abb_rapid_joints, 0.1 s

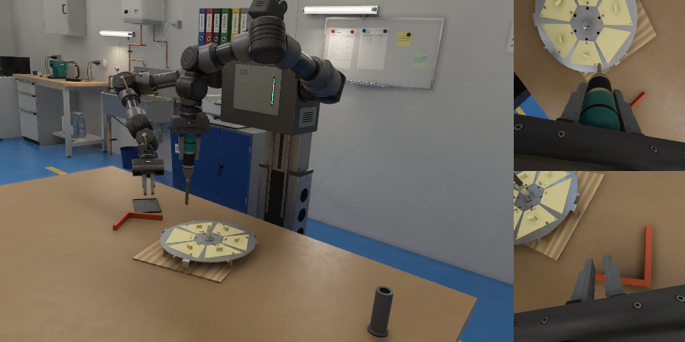R joints 74 52 -118 117 -8 -22 -103, 477 -181 868, 40 57 -72, 79 -61 -3, 14. L joints 110 4 -110 99 -68 17 61, 493 33 1044, 1 0 -100, 84 -55 1, 36. Torso joints 791. Base. Camera 1363 953 1353, -77 -58 -26, -61 79 7
T_ROB_R: MoveAbsJ [74.3,52.2,-118.3,117.3,-7.9,-21.8,-103.2], vmax, fine, tool0;
T_ROB_R: g_MoveTo 14.1;
T_ROB_L: MoveAbsJ [110.4,3.8,-110.3,98.5,-68.4,16.9,61.3], vmax, fine, tool0;
T_ROB_L: g_MoveTo 35.8;
Set_torso [791.3];
Set_base [0.0,0.0,0.0];

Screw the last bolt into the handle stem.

T_ROB_R: MoveAbsJ [83.1,50.1,-122.0,121.5,-30.0,-30.0,-78.1], vmax, fine, tool0;
T_ROB_L: MoveAbsJ [110.4,10.0,-111.8,104.5,-67.5,14.6,56.0], vmax, fine, tool0;
T_ROB_L: g_MoveTo 0.0;
Set_torso [793.3];
